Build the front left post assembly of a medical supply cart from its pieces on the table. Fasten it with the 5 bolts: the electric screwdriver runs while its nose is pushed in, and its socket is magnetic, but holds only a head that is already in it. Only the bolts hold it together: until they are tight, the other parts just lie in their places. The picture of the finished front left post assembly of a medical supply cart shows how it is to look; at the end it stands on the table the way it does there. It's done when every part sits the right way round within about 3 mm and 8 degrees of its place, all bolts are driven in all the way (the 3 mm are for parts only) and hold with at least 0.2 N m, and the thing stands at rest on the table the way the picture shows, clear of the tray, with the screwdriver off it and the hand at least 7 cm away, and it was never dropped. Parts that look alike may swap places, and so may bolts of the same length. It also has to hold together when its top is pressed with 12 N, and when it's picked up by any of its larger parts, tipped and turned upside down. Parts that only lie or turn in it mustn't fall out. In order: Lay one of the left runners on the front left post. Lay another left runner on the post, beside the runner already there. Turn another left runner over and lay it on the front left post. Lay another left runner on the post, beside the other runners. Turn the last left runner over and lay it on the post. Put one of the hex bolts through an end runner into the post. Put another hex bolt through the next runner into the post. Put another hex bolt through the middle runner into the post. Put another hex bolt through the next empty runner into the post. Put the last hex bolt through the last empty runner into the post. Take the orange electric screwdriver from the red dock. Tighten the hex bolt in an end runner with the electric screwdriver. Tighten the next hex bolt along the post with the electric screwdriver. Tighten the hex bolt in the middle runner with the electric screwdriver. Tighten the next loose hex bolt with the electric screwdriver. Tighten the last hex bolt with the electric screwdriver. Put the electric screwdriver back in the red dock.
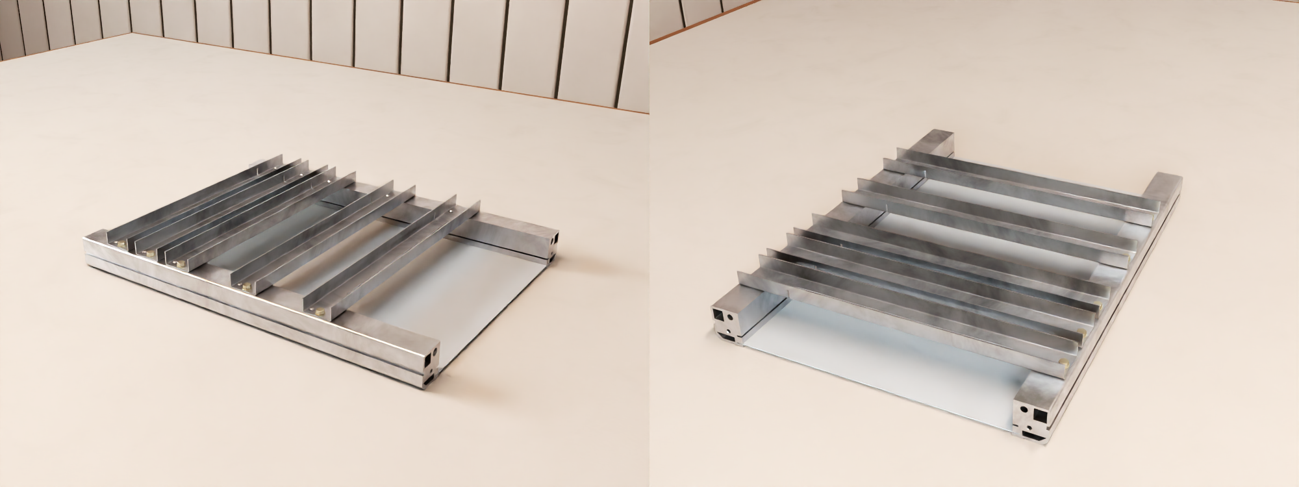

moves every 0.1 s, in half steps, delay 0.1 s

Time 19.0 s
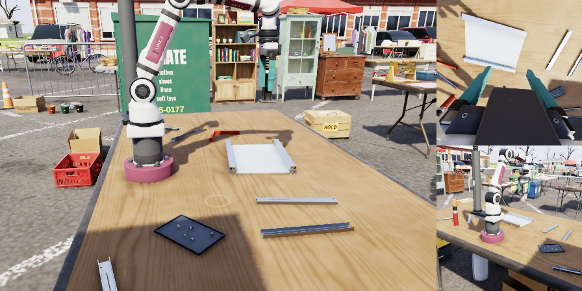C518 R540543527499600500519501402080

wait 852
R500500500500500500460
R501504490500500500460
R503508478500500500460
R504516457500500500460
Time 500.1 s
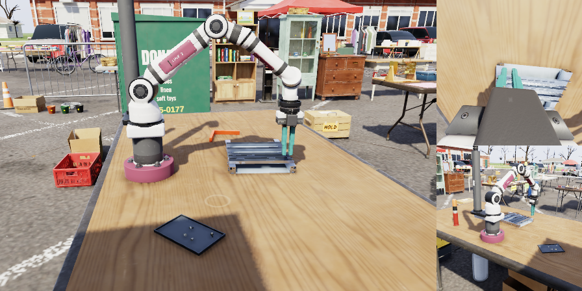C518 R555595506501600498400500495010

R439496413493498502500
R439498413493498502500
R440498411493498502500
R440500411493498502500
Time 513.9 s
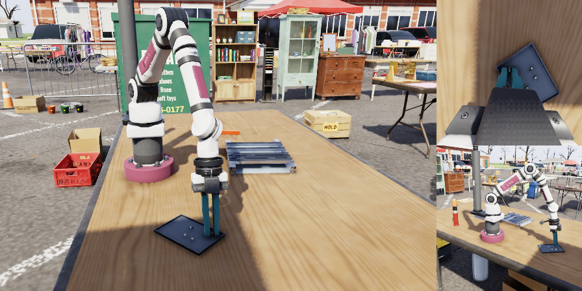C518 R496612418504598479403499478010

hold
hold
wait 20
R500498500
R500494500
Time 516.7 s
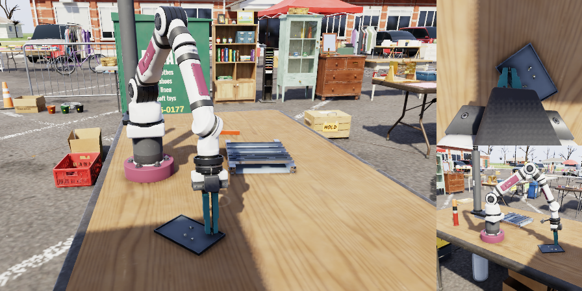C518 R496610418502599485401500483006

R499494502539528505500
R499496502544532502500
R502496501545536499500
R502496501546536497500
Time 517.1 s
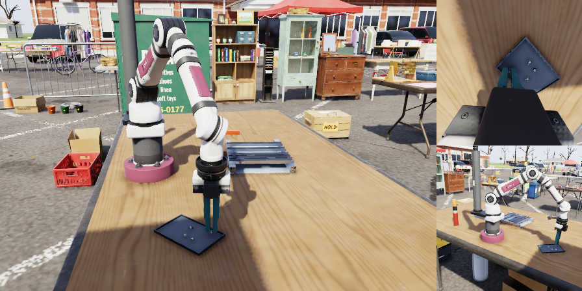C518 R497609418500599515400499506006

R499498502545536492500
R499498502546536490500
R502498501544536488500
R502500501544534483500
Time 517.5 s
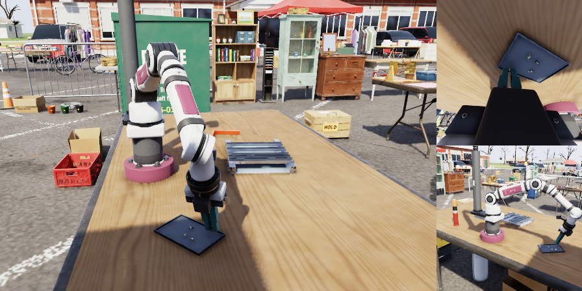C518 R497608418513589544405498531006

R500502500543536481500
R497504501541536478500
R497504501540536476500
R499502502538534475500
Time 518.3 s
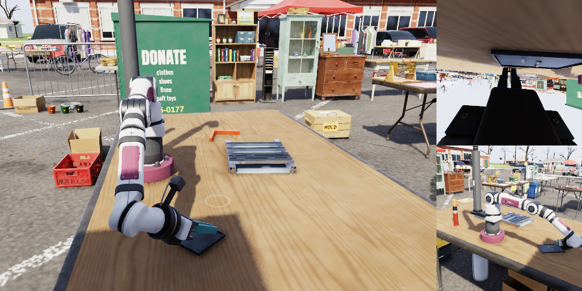C518 R497609418560548564428499569006

R500504500503504497500
hold
hold
hold
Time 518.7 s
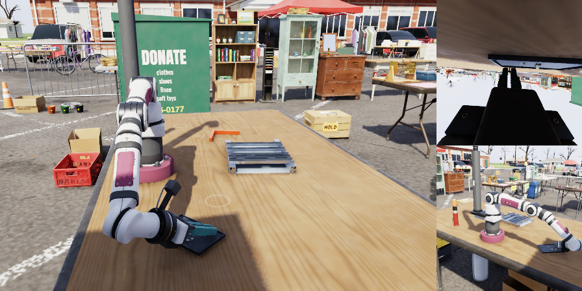C518 R497610418561547564428499570006

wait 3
R500502500
R499504502
R499504502
R500504500
R500504500
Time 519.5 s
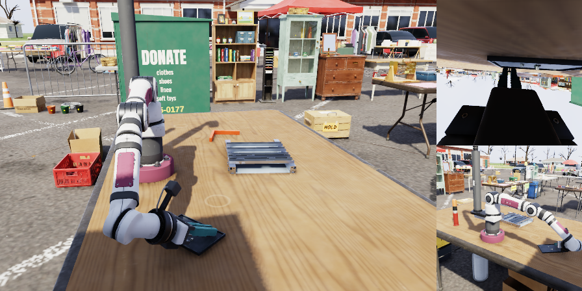C518 R497610418561547564428499570006

R502506501
R500506500
hold
R500500500
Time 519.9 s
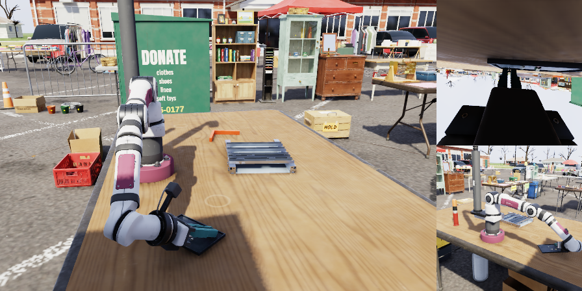C518 R497611418561547564428499570006

R500500500
hold
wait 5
R500500500500500500514
R500500500500500500513
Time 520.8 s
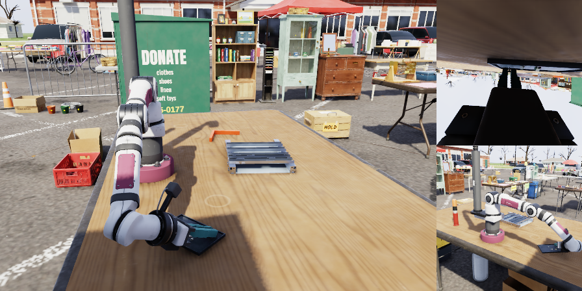C518 R497611418561547564428499570006

hold
hold
hold
R500500500491500507500
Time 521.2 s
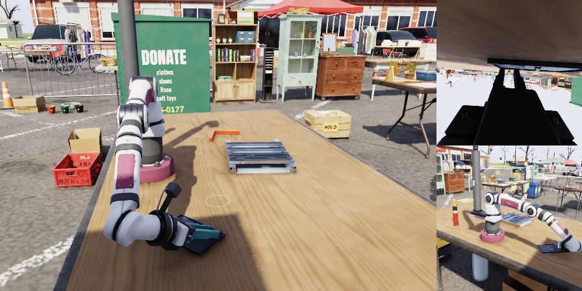C518 R497611418561547564428499570019

R500500500481500519500
R500500500473500529500
R501500498467500535500
R499498497462502538500
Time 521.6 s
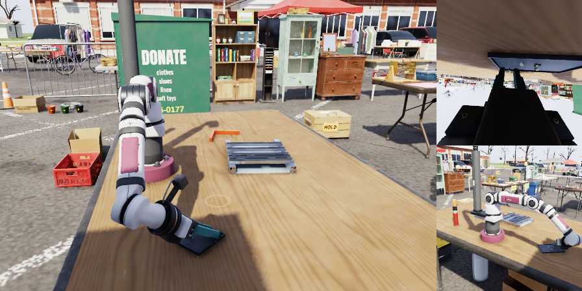C518 R497611418553564556429498570019

R499498497458500541500
R499500497458500543500
R501500498457500544500
R498502499458500543500
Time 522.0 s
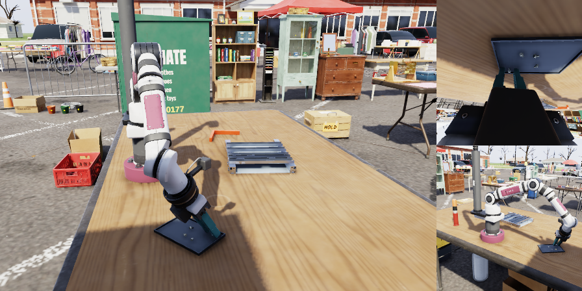C518 R497611418531590532430499571019

R498500499461500539500
R499500497467500533500
R501500498473500529500
R501500498483500518500
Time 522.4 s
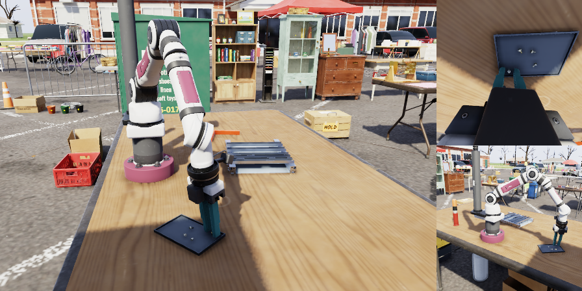C518 R497611418505600506430499571019

R500500500
R500500500497500501500
hold
hold
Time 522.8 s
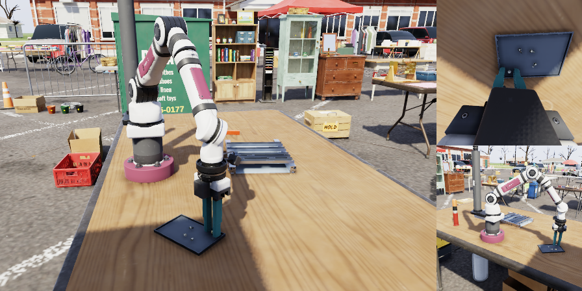C518 R497611418500600500430500571019

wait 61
R500500500500500500481
hold
hold
hold
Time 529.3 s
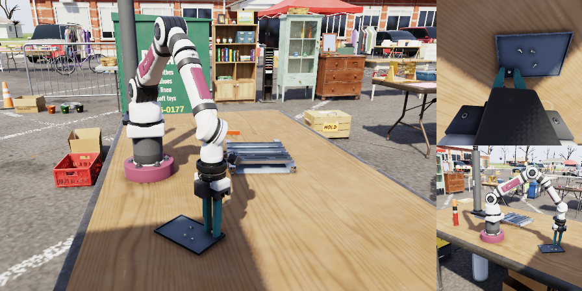C518 R497611418500600500430500571007

hold
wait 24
R500492500
R501484503500498500500
R506474513500496500500
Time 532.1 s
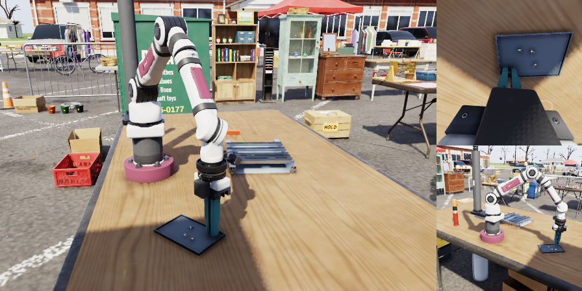C518 R497610418500600500430500571006

R516470527502494501500
R529468544502492501500
R540472562502488501500
R549476574500484500500
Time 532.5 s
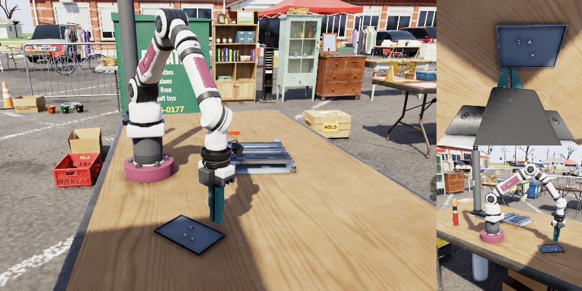C518 R501604425500600500426500567006

R554480582503482499500
R555482587503480499500
R555484587503480499500
R554486588503482499500
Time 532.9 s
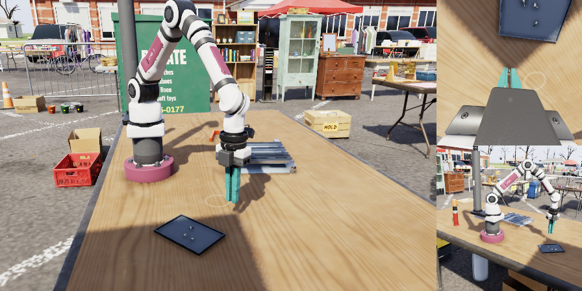C518 R512600442499600499418500557006

R553488590503482499500
R553490590503480499500
R556492589503480499500
R555494591503482499500
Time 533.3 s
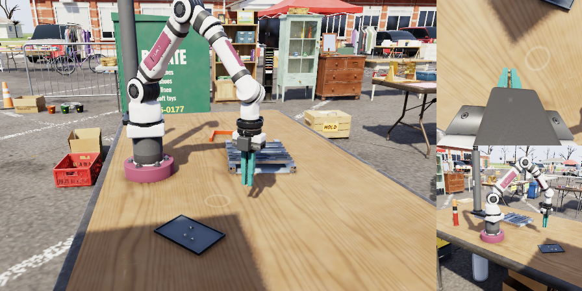C518 R523597461499600499411500545006

R555494593503482499500
R553494590503480499500
R553496590503480499500
R555498591503480499500
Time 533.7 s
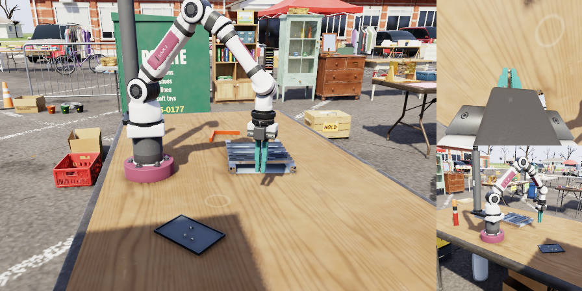C518 R534596480499600499405500532006

R558500590503482499500
R558502590503482499500
R557502592503480499500
R557502592503480499500
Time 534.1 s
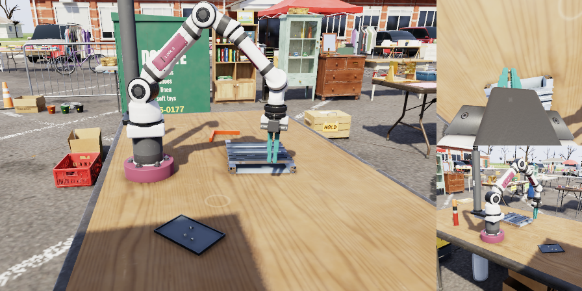C518 R545596498499600499402499519006

R555504591503482499500
R555506591503482499500
R552510588503482499500
R547516578503482499500
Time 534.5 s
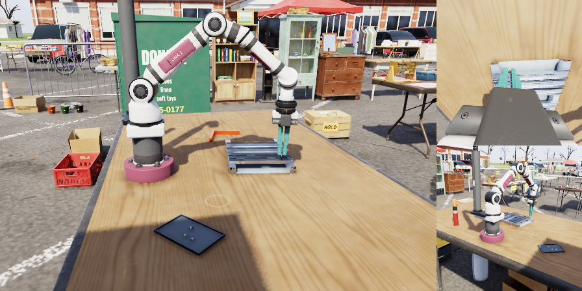C518 R557597517498600499400498506006

R540522562503486497500
R532526543501490496500
R521526526501494498500
R511522512
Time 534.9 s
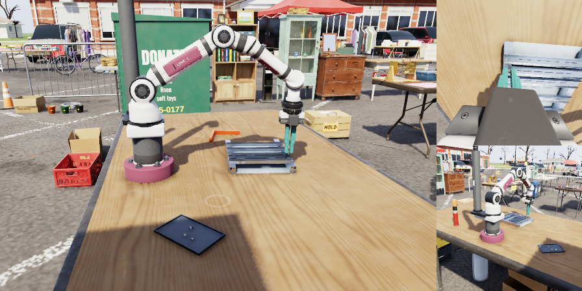C518 R564601529499600500400499496006

R504514506
R502508501
hold
hold
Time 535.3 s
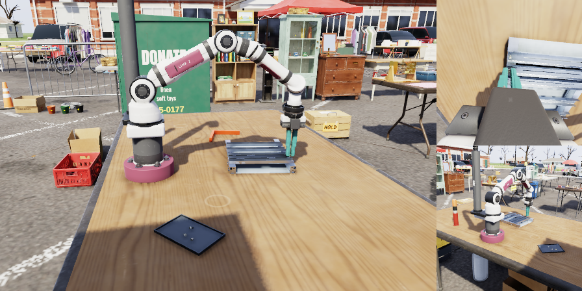C518 R565604530499600500400499496006

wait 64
R500502500
R503506499
R503506499
R500506500
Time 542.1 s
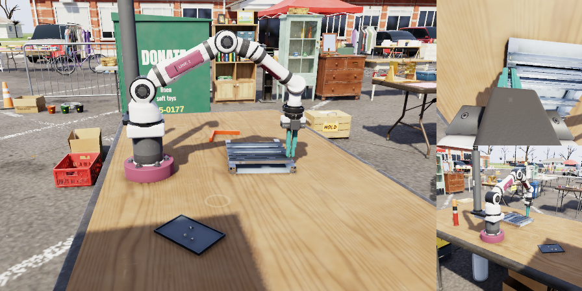C518 R565605530499600500400499496006

hold
R500504500
R500504500
R500504500
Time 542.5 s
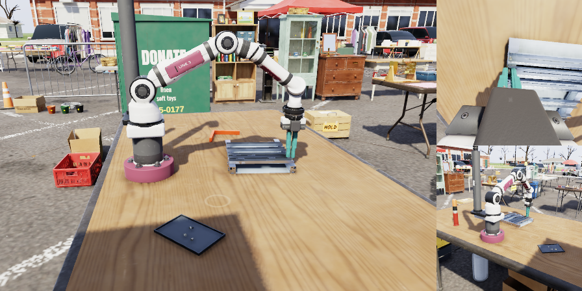C518 R565606530499600500400499496006

R500504500
R500504500
R500506500
hold
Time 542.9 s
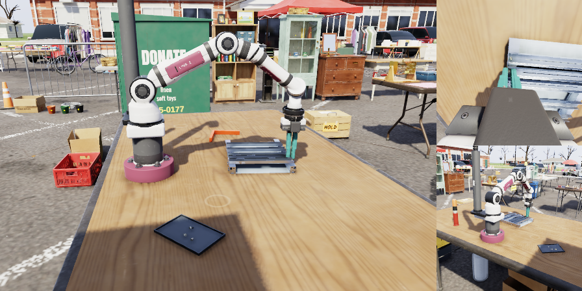C518 R565606530499600500400499496006

hold
R500506500
hold
R500500500
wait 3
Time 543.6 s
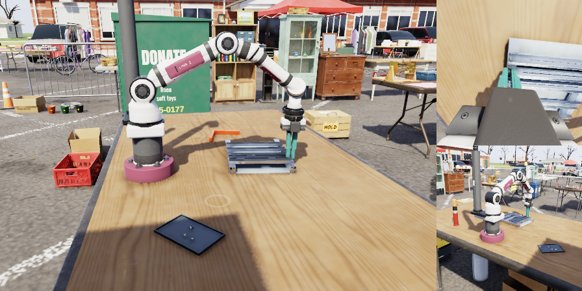C518 R565606530499600500400499496006

hold
hold
hold
hold
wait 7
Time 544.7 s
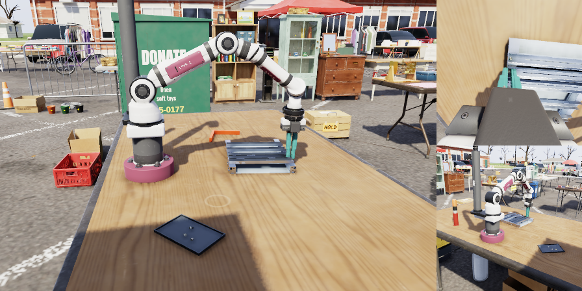C518 R565606530499600500400499496006

hold
hold
hold
hold
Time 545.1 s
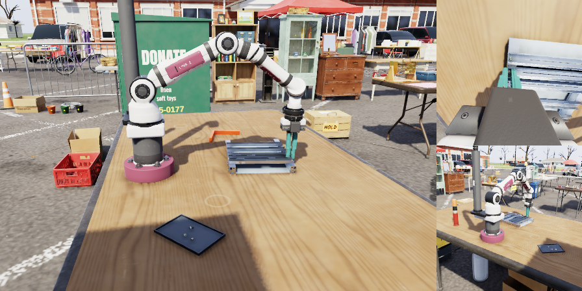C518 R565606530499600500400499496006

hold
hold
hold
hold
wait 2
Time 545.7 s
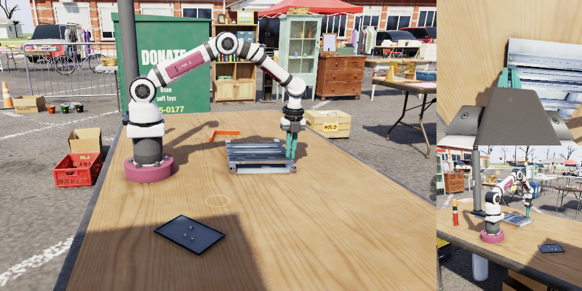C518 R565606530499600500400499496006

hold
hold
hold
hold
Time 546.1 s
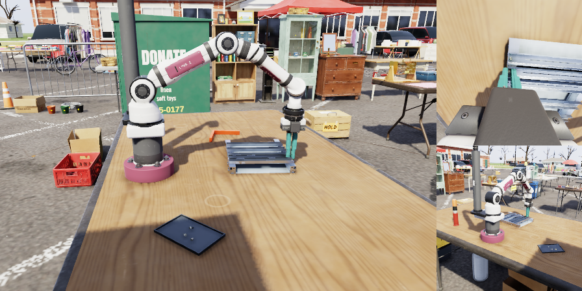C518 R565606530499600500400499496006

hold
hold
hold
hold
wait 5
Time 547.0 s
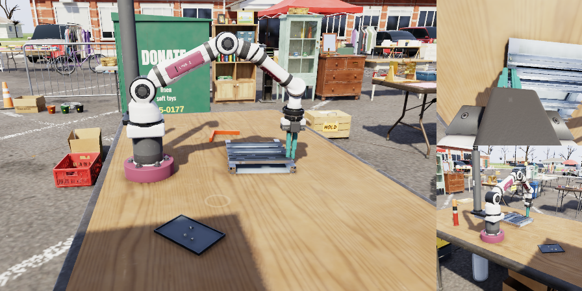C518 R565606530499600500400499496006

hold
hold
hold
hold
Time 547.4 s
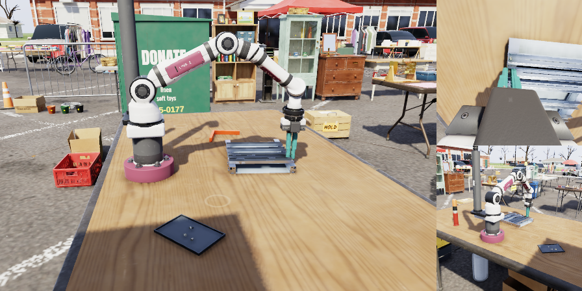C518 R565606530499600500400499496006

hold
hold
hold
hold
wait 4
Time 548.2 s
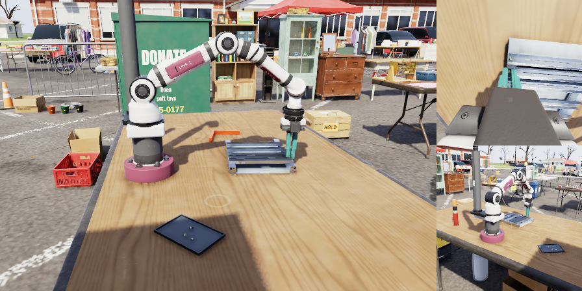C518 R565606530499600500400499496006

hold
hold
hold
hold
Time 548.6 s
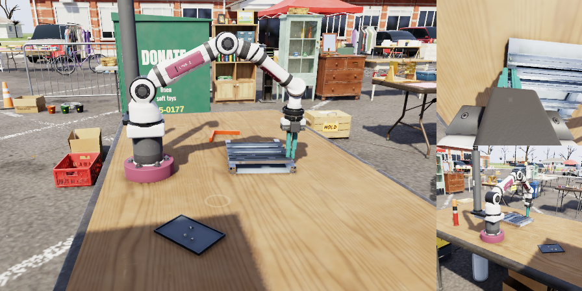C518 R565606530499600500400499496006

hold
hold
hold
hold
